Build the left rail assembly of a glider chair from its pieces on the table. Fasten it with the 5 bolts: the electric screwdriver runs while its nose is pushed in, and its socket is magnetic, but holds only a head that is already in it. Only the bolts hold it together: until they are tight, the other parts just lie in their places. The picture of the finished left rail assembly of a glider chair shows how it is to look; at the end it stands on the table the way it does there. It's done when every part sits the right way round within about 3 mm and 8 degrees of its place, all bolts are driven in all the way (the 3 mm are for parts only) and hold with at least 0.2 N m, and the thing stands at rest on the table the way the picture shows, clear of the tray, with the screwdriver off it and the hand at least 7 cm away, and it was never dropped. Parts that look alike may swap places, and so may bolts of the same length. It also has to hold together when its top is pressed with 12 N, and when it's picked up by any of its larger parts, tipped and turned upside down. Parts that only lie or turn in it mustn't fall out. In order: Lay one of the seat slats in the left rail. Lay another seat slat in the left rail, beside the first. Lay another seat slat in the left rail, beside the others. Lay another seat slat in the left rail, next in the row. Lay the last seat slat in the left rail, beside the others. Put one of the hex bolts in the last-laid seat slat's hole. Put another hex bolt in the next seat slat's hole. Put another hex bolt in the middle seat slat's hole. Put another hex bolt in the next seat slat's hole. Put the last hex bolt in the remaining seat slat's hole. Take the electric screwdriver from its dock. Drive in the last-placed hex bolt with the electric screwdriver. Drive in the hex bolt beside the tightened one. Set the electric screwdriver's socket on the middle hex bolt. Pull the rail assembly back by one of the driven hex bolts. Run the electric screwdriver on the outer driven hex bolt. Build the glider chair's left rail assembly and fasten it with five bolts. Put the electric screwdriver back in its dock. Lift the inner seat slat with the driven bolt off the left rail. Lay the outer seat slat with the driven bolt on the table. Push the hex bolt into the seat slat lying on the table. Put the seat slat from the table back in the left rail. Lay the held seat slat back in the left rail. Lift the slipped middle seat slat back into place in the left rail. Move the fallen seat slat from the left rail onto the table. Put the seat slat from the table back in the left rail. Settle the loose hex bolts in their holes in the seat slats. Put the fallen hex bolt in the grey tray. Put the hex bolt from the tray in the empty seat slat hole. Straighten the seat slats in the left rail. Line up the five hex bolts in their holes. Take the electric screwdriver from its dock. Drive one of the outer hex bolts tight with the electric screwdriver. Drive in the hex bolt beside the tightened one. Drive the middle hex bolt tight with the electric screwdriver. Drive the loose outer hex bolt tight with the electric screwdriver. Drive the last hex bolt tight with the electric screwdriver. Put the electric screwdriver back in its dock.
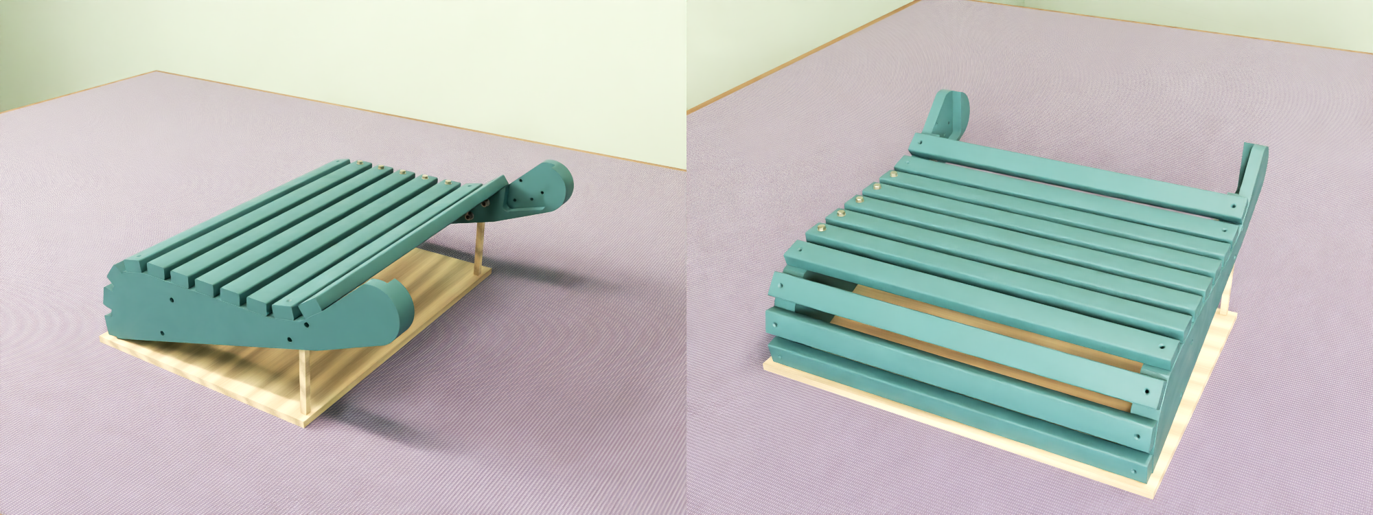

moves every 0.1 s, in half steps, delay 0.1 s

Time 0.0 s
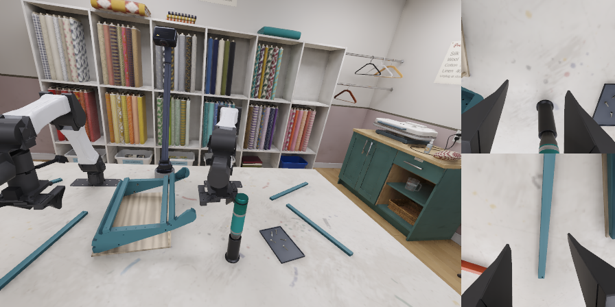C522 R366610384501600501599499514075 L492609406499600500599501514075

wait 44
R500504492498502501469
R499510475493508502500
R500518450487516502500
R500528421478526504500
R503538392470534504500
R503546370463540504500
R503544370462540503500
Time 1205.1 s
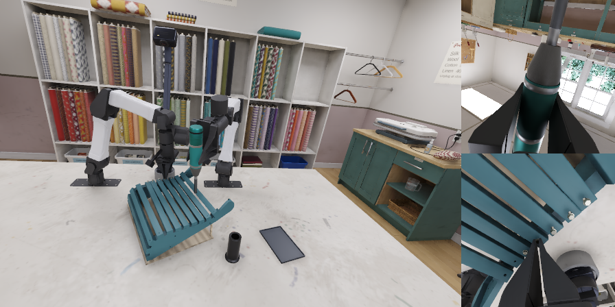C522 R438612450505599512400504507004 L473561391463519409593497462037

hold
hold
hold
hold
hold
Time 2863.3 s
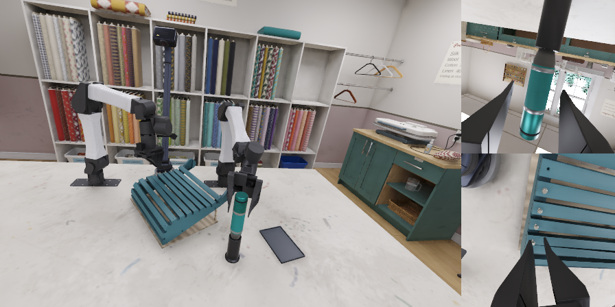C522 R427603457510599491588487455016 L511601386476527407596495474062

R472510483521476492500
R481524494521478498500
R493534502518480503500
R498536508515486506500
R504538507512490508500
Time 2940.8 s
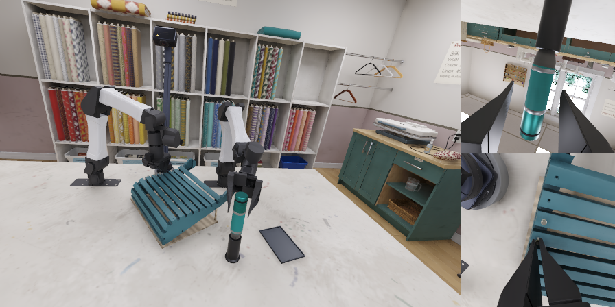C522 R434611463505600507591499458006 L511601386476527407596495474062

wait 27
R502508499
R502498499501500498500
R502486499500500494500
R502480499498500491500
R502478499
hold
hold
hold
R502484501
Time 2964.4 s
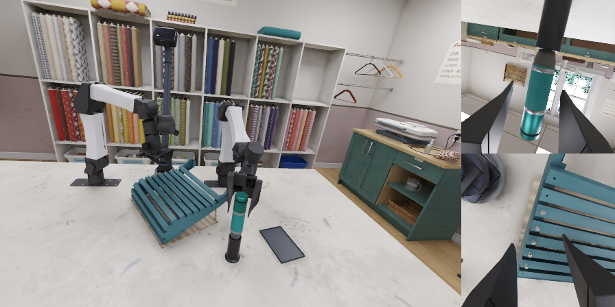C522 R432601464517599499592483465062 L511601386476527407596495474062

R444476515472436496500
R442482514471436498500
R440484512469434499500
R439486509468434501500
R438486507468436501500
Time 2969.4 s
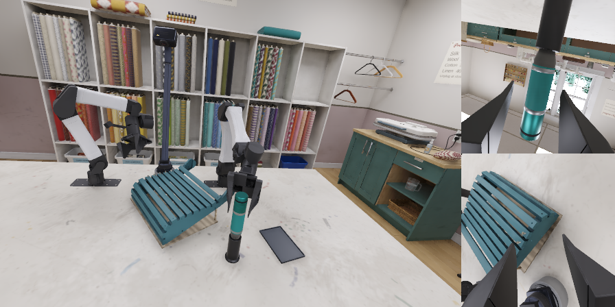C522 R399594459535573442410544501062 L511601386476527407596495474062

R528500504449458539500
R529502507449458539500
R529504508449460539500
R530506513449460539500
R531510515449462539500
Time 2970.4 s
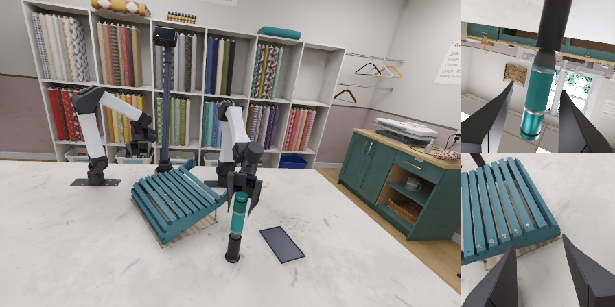C522 R407597463535556425410497456062 L511601386476527407596495474062

R536524525454466535500
R531524524460470530500
R525520520465476525500
hold
R514508510482486511500
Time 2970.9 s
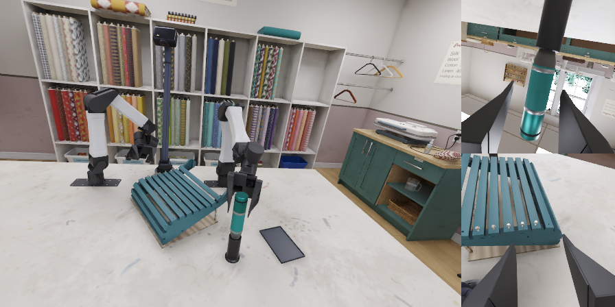C522 R411601466537546419421470447062 L511601386476527407596495474062

hold
hold
hold
hold
hold
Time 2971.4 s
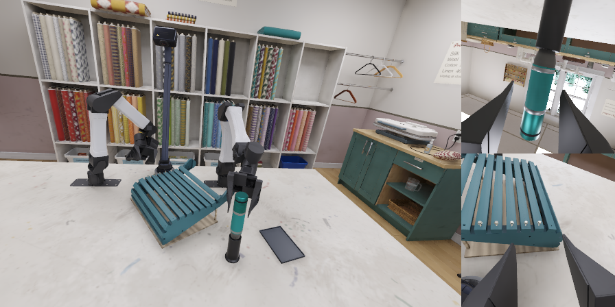C522 R412602467538543418424464446062 L511601386476527407596495474062

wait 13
L498494491496500499500
L500488477496498501500
L499486460494498500500
L499486441494496500500
L497486426492496500500
L495484417
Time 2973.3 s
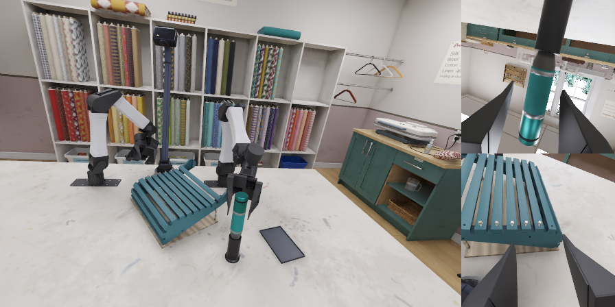C522 R413602467538543418424464446062 L511602383476528407596495474062

L497486420490494499500
L496490428
L497492441
L499490454
L500488465
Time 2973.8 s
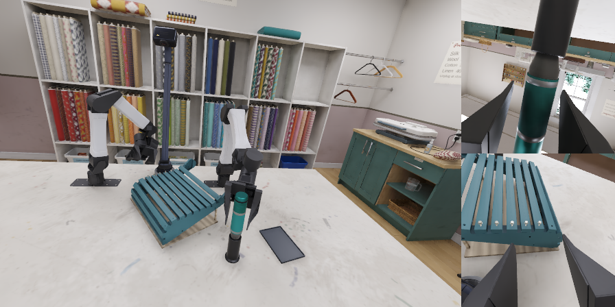C522 R413602467538543418424464446062 L509603374477527406597495475062

L502484473
hold
hold
hold
L499484483494500500460
L498486485496500501460
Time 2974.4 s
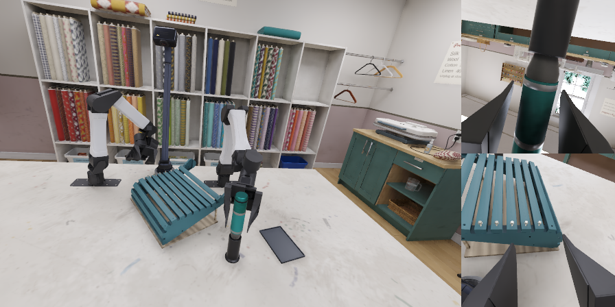C522 R413602467538543418424464446062 L509603372478526406597494476062

L498486485496500501460
L500486485496500501462
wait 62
L501478484492500500500
L501468484490500499500
L499442483484500497500
L500408479474500495500
L499376477466502494500
L499348477462502493500
L499322477460502493500
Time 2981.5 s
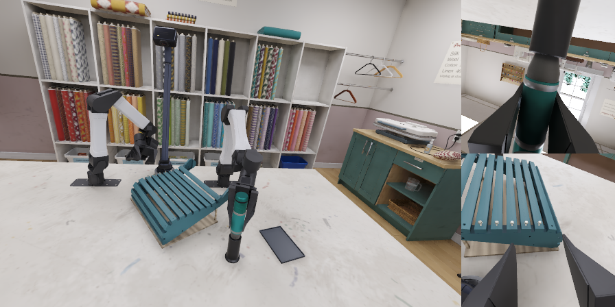C522 R412602467538543418424463446062 L509603372478526406597495476037

L498298479459502492500
L497278480
L497272482
L495280488
L493292496
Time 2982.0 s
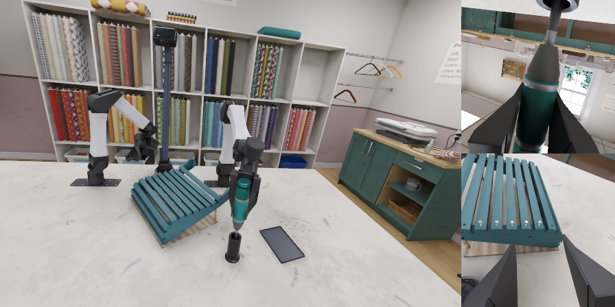C522 R412602467538543418424463446062 L509589370478523405597493476037

L485304500468502495500
L469310506468504495500
L441332516470506497500
L406366531475510499500
L374392544479512502500
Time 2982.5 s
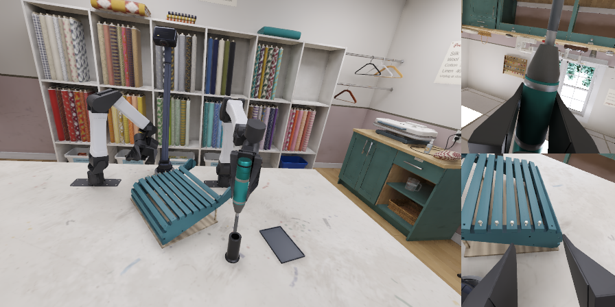C522 R412602467538543418424463446062 L507575371477522405597492475037

L356402556478514504500
L352404565476514505500
L358406577474512509500
L367410584476510512500
L376410589475508514500
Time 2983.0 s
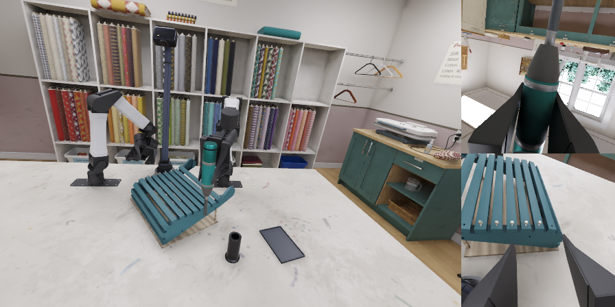C522 R412602467538543418424463446062 L481570381466522409593494464037

L383410593475508515500
L390410599474508517500
L396412605475508520500
L405412612475508522500
L415414619476508524500
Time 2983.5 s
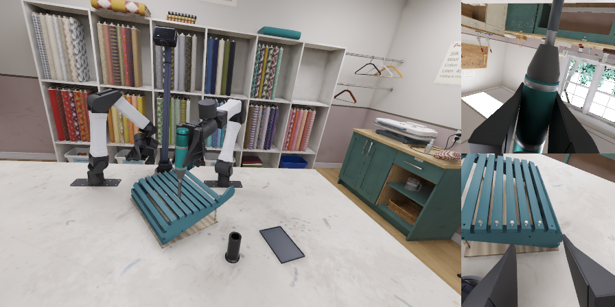C522 R412602467538543418424463446062 L459566398455520413589496454037

L425418626479508527500
L436422633481508530500
L447428639484510533500
L458434642486510533500
L470440645489512536500
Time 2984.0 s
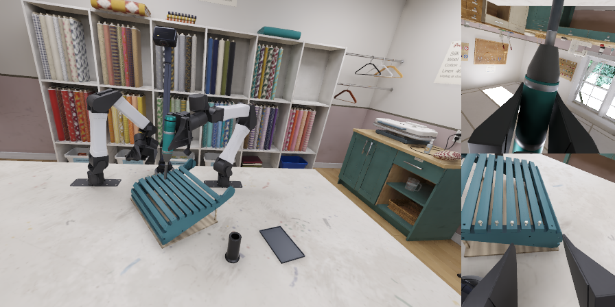C522 R412602467538543418424463446062 L443563421444516419582500443037

L483446643493512538500
L498452641496512541500
L513460633500512542500
L526468624504512543500
L533476606507510540500
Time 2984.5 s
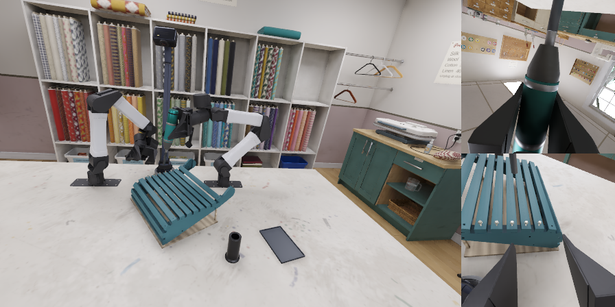C522 R412602467538543418424463446062 L438563448430510429571507430037

L536482584509506534500
L525490557509500526500
L509498532508494517500
L493504510504490507500
L484508499504488501500
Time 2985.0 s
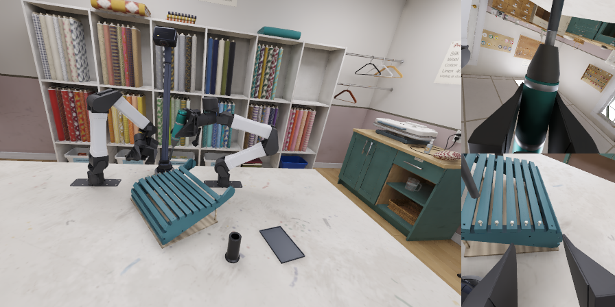C522 R412602467538543418424463446062 L441566464423508437563514424037

L481502494501490502500
L479496494501492502500
L482488497
hold
L490472497
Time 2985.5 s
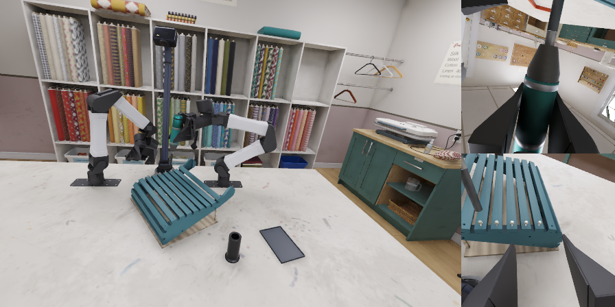C522 R412602467538543418424463446062 L438572464426515435567507426037

hold
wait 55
R503502503498496499500
R497506497506502495500
R489510488515510492500
R481516480527516485500
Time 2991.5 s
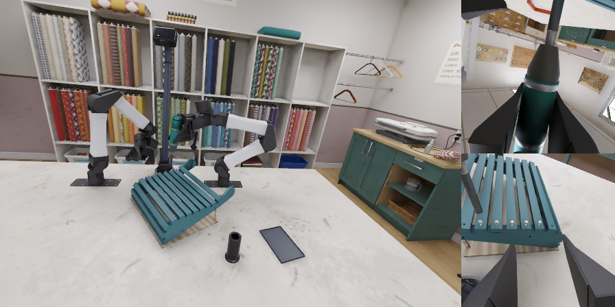C522 R412602467538543418424463446062 L438573464426516435567506426037

R472522473537522480500
R467528470547526474500
R467532471553528470500
R471536477555528468500
R475538480557526469500
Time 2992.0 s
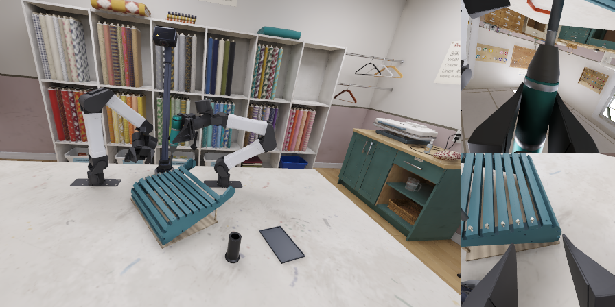C522 R409604463536552422417480448062 L438573464426516435567506426037

R481538486558526467500
R484538491558524467500
R488536497558524467500
R491536502560522468500
R494536507560522468500
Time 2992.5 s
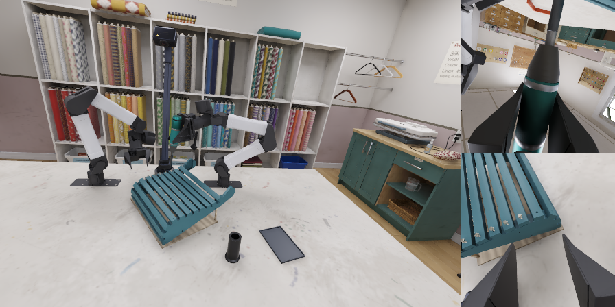C522 R406607460537566434410508457062 L438573464426516435567506426037

R497534510560522468500
R500534513560520468500
R504534514559520469500
R506530514552516473500
R508526515544512479500
